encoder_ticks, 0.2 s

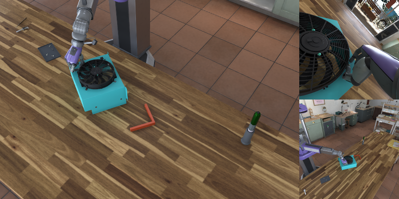R joints -31 87 180 -15 -59 31, 702 368 138, -10 -1 -100, 99 10 -10, 3, tips 18 32 103, 18 63 104, 6 36 87, -8 31 78, -18 32 70. Torso joints 650. Base. Camera 1449 1380 1344, -51 -37 -77, -59 81 0
1691,3032,180,1874,1380,2396,3,18,32,103,18,63,104,6,36,87,-8,31,78,-18,32,70,650,0,0,2048

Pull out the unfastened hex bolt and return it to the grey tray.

1690,3035,173,1860,1394,2403,4,18,32,103,18,64,104,7,36,86,-8,31,77,-18,33,69,650,0,0,2048
